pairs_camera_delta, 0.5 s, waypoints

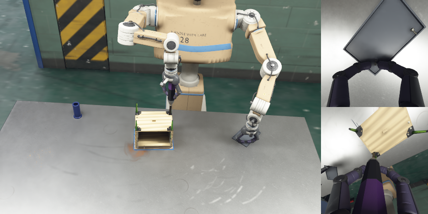R 51 -62 1792, 1 71 71, -82 -40 41, 26, tips 0 -26 145, 0 17 145. L 459 193 1931, -3 65 76, 100 -1 5, 13, tips 0 15 130, 0 -14 130. Base. Camera 1416, 3 -75 -66

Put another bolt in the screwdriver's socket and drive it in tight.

R: position x=+0 y=+2 z=+3 rotation rx=+0.2 ry=+0.2 rz=+0.4 grip=-15 thumb thumb_x=+0 thumb_y=+26 thumb_z=-11 index index_x=+0 index_y=-37 index_z=-22 | L: position x=+0 y=+0 z=+0 rotation rx=+0.0 ry=+0.6 rz=+0.7 grip=-12 thumb thumb_x=+0 thumb_y=-7 thumb_z=+0 index index_x=+0 index_y=+6 index_z=+0 | base forward=+0 left=+0 turn_left=+0.0
